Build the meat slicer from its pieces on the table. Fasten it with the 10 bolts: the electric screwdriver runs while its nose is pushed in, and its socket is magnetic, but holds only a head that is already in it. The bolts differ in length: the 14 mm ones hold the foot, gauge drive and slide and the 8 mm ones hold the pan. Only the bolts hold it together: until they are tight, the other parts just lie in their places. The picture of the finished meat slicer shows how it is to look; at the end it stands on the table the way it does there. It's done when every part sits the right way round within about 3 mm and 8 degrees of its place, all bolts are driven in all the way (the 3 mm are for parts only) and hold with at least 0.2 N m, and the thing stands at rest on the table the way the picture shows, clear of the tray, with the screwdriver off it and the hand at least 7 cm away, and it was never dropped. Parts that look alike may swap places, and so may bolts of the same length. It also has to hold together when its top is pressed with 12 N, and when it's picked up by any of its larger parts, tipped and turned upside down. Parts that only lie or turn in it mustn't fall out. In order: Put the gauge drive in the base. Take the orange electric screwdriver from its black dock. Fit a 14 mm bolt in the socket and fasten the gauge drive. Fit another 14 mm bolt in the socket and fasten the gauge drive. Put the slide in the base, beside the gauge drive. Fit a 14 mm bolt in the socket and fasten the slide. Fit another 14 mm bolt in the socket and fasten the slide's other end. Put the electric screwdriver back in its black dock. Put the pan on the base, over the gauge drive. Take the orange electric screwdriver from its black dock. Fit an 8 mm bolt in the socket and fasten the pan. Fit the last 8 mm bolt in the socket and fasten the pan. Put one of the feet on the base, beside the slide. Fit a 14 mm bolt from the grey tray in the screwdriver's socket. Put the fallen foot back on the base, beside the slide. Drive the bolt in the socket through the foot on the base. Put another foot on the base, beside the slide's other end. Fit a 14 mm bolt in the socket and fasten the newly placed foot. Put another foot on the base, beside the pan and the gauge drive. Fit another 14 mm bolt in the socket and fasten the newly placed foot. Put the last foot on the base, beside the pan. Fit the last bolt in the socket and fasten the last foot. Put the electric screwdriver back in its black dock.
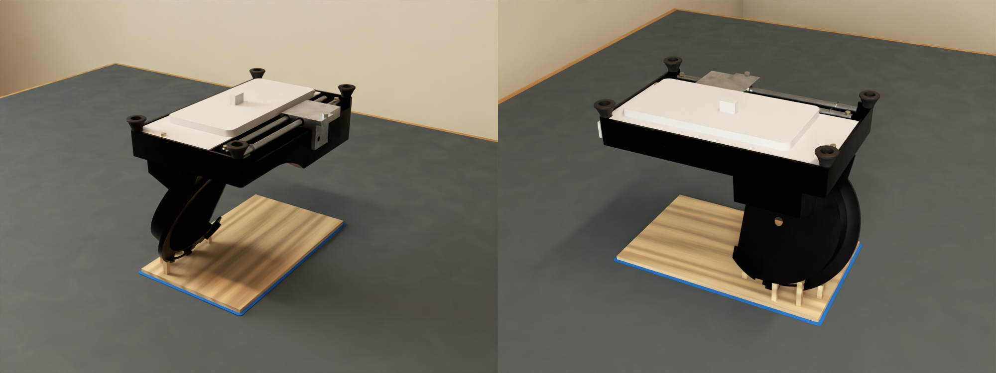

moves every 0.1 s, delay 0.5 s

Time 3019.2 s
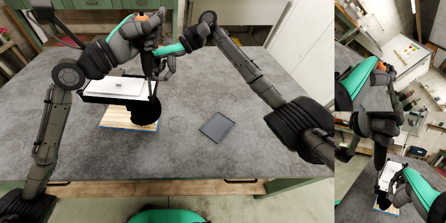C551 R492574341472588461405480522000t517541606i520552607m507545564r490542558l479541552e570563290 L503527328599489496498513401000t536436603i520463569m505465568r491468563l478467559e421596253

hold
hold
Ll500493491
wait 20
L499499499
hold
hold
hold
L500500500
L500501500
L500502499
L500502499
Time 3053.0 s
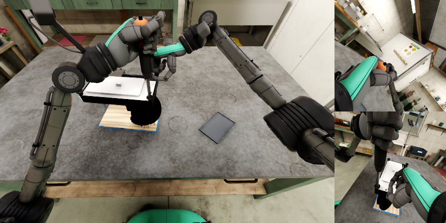C551 R492574341472588461405480522000t517541606i520552607m507545564r490542558l479541552e570563290 L502529328599489496497513401000t536436603i520463569m505465568r491467563l478467559e420596252

hold
Ll499493492
L500500499
hold
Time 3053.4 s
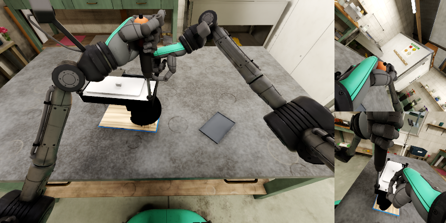C551 R492574341472588461405480522000t517541606i520552607m507545564r490542558l479541552e571563290 L502529328599489496497513401000t536436603i520463569m505465568r491468562l478467559e421596252

L500501499r500488493l500493492
hold
L500501500
hold
Ll500493491
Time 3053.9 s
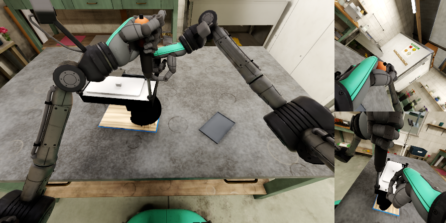C551 R492574341472588461405480522000t517541606i520552607m507545564r490542558l479541552e571563290 L502529328599489496498513401000t536436603i520463569m505465568r491468562l478468559e421596252

hold
hold
hold
Ll501493491
Li501491486
hold
Ll500493491
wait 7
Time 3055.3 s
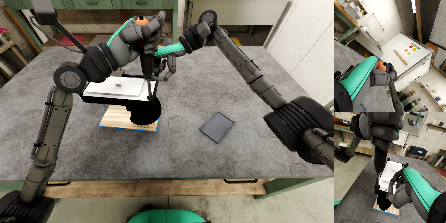C551 R492574341472588461405480522000t517541606i520552607m507545564r490542558l479541552e570563290 L502529328599489496497513401000t535436603i520463569m506465569r491468563l478467559e421596252

hold
hold
hold
Li502491486
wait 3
Li501491486
hold
hold
L500502500
L500503500
Lr501487493
L499503500
hold
Ll499493491
L500503500
Lr500488493
L499503501l500493491
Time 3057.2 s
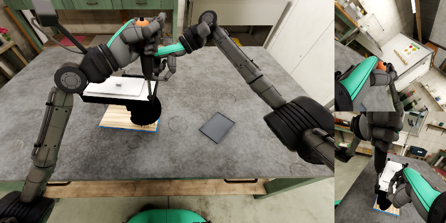C551 R492574341472588461405480522000t517541606i520552607m507545564r490542558l479541552e570563290 L503530328599489496498513401000t536436603i520463569m506465569r491468563l478467559e420596252

L499503501r499488493
hold
hold
L499504501
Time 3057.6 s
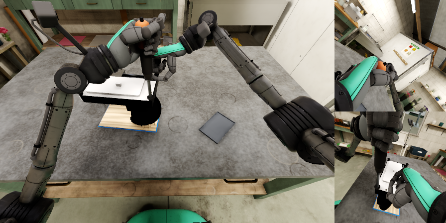C551 R492574341472588461405480522000t517541606i520552607m507545564r490542558l479541552e570563290 L503530328599489496497513401000t536436603i520463569m506465569r491468563l478467559e420596252

hold
hold
hold
hold
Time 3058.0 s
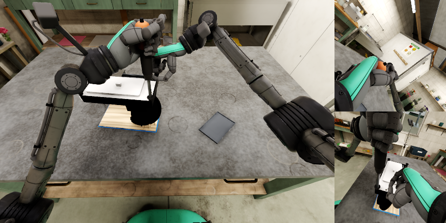C551 R492574341472588461405480522000t517541606i520552607m507545564r490542558l479541552e570563290 L502530328599489496497513401000t536436603i520463569m506465569r491468563l478467559e420596252

hold
L500504501i501491486
hold
L499503501
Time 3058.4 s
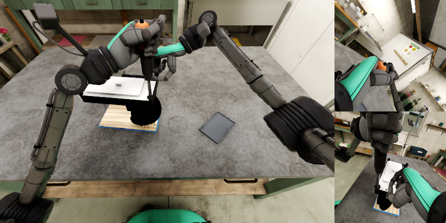C551 R492574341472588461405480522000t517541606i520552607m507545564r490542558l479541552e570563290 L502531328599489496497514401000t536436603i520463569m506465569r491468563l478467559e420596251

L499503501
hold
L499504501l501493491
Lm499491491
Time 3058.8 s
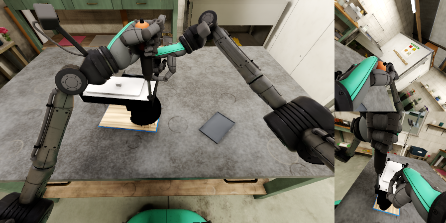C551 R492574341472588461405480522000t517541606i520552607m507545564r490542558l479541552e570563290 L503531328599489496497514401000t536436603i520463569m506465569r491468563l478467559e420596251

hold
hold
Ll500493490
hold
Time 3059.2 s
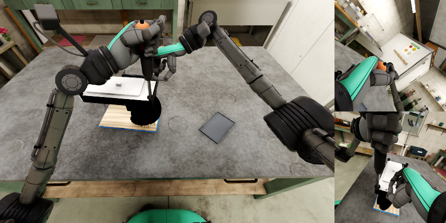C551 R492574341472588461405480522000t517541606i520552607m507545564r490542558l479541552e570563290 L503531328599489496497513401000t536436603i520463569m506465569r491468563l478467559e420596251

hold
Lr500488492l500493491
L499504501
Lm500491492
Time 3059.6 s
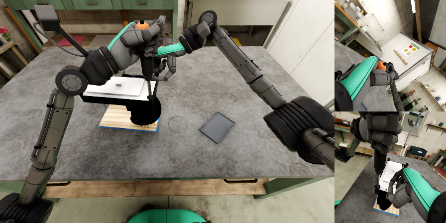C551 R492574341472588461405480522000t517541606i520552607m507545564r490542558l479541552e570563290 L502531328599489496497514401000t536436603i520463569m505465568r491468563l479467559e420596251

hold
hold
hold
L499504501
